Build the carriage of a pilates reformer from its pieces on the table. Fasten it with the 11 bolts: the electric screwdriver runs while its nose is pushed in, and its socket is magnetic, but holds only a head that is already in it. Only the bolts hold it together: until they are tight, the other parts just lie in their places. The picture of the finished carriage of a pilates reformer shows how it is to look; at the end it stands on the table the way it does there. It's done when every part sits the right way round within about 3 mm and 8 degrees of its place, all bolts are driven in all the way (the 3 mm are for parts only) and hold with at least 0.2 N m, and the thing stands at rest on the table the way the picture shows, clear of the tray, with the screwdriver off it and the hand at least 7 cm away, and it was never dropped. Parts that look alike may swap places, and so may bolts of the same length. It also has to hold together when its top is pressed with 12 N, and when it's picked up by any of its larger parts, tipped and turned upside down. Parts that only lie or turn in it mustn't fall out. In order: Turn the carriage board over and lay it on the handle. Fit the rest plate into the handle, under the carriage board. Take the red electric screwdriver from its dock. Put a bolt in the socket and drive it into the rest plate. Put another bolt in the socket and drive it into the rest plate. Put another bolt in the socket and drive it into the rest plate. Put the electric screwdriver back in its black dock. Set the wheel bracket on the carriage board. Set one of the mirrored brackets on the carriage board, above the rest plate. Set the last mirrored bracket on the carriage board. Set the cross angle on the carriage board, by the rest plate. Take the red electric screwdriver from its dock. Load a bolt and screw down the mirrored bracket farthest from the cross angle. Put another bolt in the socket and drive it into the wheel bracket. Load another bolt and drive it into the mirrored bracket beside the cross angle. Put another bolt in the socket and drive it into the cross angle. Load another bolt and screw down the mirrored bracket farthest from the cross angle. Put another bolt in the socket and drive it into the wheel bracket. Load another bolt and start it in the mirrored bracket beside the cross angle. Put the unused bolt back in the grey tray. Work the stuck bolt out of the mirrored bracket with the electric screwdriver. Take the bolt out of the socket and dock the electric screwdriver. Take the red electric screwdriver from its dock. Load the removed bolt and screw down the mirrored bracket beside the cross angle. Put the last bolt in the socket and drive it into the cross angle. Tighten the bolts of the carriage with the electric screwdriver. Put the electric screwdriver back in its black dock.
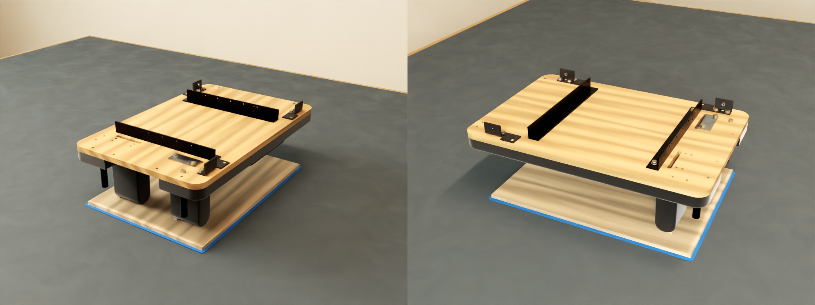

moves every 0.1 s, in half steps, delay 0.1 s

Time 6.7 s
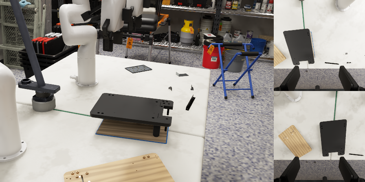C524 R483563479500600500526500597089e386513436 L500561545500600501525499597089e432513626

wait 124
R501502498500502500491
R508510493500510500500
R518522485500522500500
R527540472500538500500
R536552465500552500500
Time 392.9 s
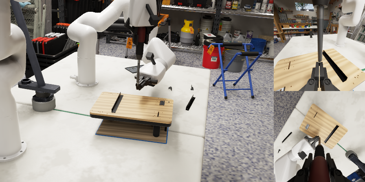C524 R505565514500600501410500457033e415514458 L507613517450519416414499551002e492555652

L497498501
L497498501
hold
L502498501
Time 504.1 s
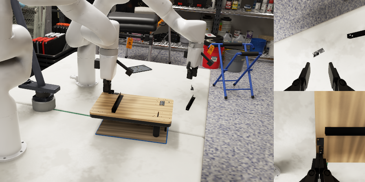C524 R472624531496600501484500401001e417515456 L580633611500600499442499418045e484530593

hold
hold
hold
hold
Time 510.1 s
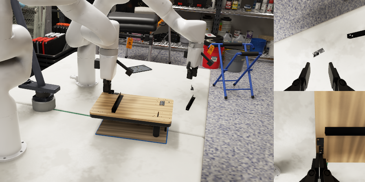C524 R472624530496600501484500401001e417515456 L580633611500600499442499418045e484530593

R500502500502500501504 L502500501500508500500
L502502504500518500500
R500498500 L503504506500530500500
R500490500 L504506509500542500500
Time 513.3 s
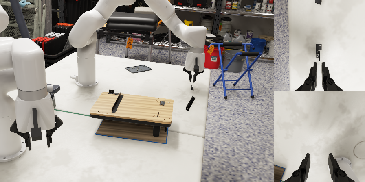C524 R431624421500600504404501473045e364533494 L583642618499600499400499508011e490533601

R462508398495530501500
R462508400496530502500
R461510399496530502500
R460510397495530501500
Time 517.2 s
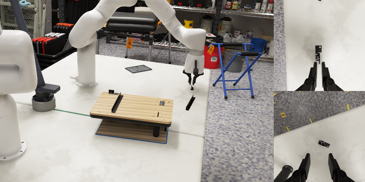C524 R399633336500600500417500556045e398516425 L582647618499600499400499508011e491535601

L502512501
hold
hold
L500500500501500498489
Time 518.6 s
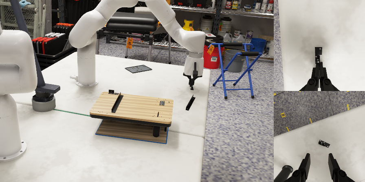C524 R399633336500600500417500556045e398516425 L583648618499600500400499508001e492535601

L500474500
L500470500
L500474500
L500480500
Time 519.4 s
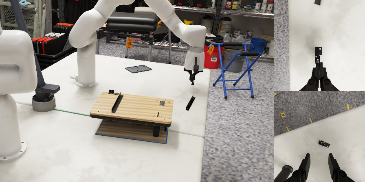C524 R399633336500600500417500556045e398516425 L583641618499600500400499508001e489533601

hold
hold
hold
hold
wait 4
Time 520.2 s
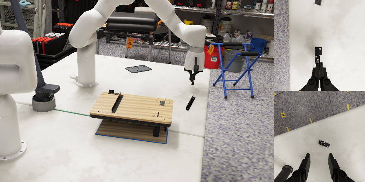C524 R399633336500600500417500556045e398516425 L583641618499600500400499508001e489533601

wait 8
L500498500
L500490500
L500478500
L500466496500502500500
L495458488500506500500
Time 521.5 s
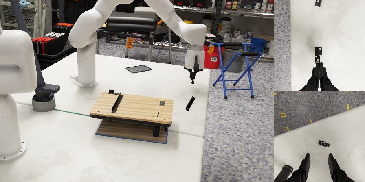C524 R399633336500600500417500556045e398516425 L582636617500600499400500509001e488531602

L489454471500514500500
L479458456500522500500e467476488
L469468434499532502500
L461476418502540501500
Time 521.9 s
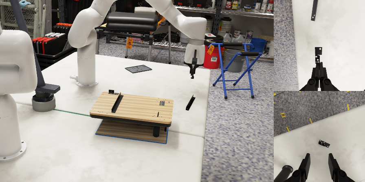C524 R399633336500600500417500556045e398516425 L578627606500600499404500528001e481526600

L457480409502544501500
L454480403502546501500
L453480404500546500500
L456484404500546500500
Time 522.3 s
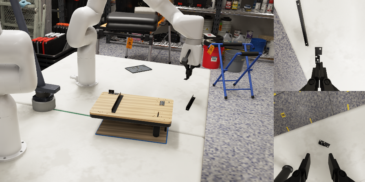C524 R399633336500600500417500556045e398516425 L568623586500600500419500558001e472521598

L456486404499546502500
L456484399499546502500
L455482401500546500500
L452484402500546500500
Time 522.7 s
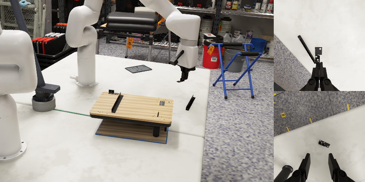C524 R399633336500600500417500556045e398516425 L561620567500600500440500580001e467519597

L454484403500546500500
L459484403500546500500
L459484406500546500500
L461484407500546500500
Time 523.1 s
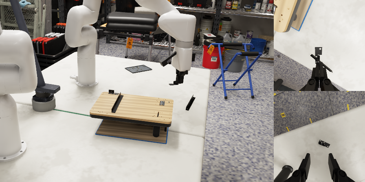C524 R399633336500600500417500556045e398516425 L551617544500600500474500597001e464518594

L459486406500546500500
L459486406500546500500
L463492419500540500500
L467500433500532500500e498508476
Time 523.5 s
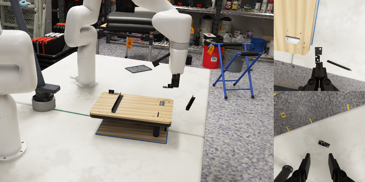C524 R399633336500600500417500556045e398516425 L544614527500600501502499600001e464519590

L477512455500522500500
L488522472498514499500
L495530488
L497530494
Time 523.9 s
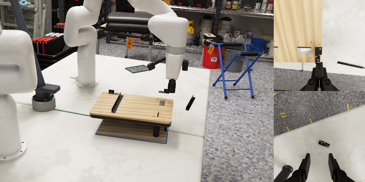C524 R399633336500600500417500556045e398516425 L541618520500600500514500599001e465521587

L500526500500500500500
L502516501
hold
hold
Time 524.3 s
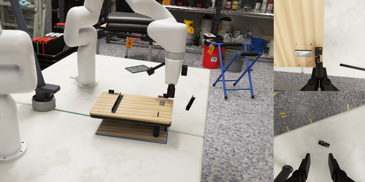C524 R399633336500600500417500556045e398516425 L541622520500600500514500599001e466522586

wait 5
L500502500
hold
hold
hold
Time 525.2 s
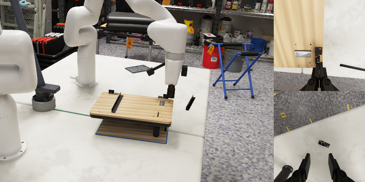C524 R399633336500600500417500556045e398516425 L541622520500600500514500599001e466522586

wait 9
L499502502
L498506503
L498508503
L499508502
L500506500
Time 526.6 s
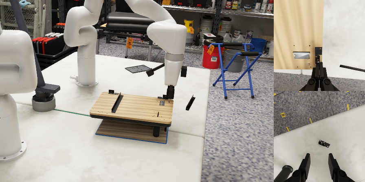C524 R399633336500600500417500556045e398516425 L540624521500600500514500599001e466522586

L500506500
hold
hold
hold
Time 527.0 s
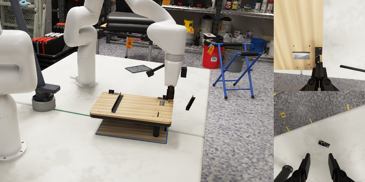C524 R399633336500600500417500556045e398516425 L540624521500600500514500599001e466522586

hold
hold
hold
hold
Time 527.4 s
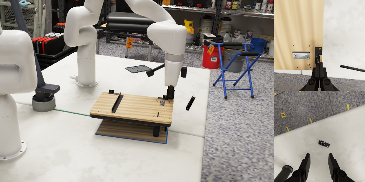C524 R399633336500600500417500556045e398516425 L541624521500600500514500599001e466522586

hold
hold
hold
hold
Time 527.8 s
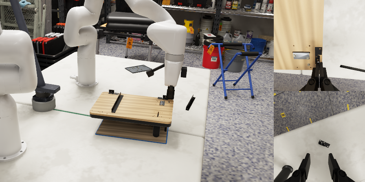C524 R399633336500600500417500556045e398516425 L541624521500600500514500599001e466522586

hold
hold
hold
hold
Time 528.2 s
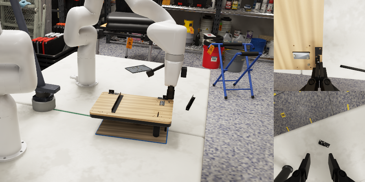C524 R399633336500600500417500556045e398516425 L541624521500600500514500599001e466522586

hold
hold
hold
hold
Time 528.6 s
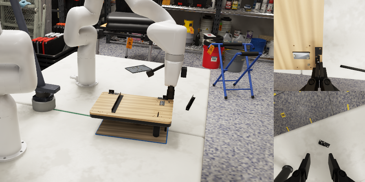C524 R399633336500600500417500556045e398516425 L541624521500600500514500599001e466522586

hold
L498502499
hold
L499500497
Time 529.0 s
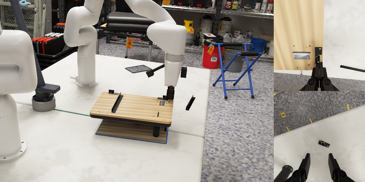C524 R399633336500600500417500556045e398516425 L540624520500600500514500599001e466522586

L501498498
hold
hold
hold
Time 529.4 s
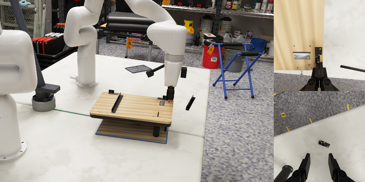C524 R399633336500600500417500556045e398516425 L540624520500600500514500599001e466522585

hold
hold
hold
hold
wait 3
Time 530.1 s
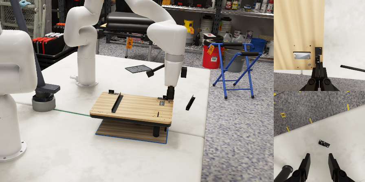C524 R399633336500600500417500556045e398516425 L540624520500600500514500599001e466522585

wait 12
L500498500
L500496500
hold
hold
L499500502
hold
hold
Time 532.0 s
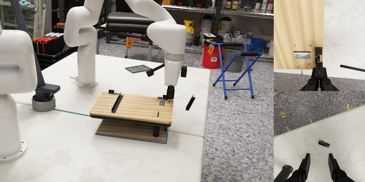C524 R399633336500600500417500556045e398516425 L540623520500600500514500599001e466522586

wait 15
L501500498
hold
L501500498
L501502498
L500506500
